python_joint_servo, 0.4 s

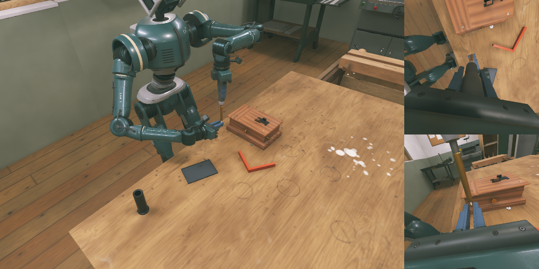R joints 22 34 -46 93 -63 51 -86, 404 -11 125, 1 98 -21, 100 -1 0, 9. L joints 93 16 -83 99 -86 97 -36, 406 0 296, 0 0 -100, 87 -49 0, 35. Torso joints 434. Base. Camera 1065 -764 905, -55 53 -65, 72 70 -5
right.servo_j([0.380, 0.594, -0.804, 1.618, -1.093, 0.885, -1.502])
right.gripper.move(0.009)
left.servo_j([1.620, 0.272, -1.454, 1.722, -1.501, 1.694, -0.623])
left.gripper.move(0.035)
torso.move(0.434)
base.move(0.000, 0.000, 0.000)

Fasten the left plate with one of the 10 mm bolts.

right.servo_j([0.377, 0.613, -0.794, 1.624, -1.081, 0.897, -1.501])
right.gripper.move(0.010)
left.servo_j([1.627, 0.297, -1.446, 1.740, -1.491, 1.703, -0.628])
left.gripper.move(0.000)
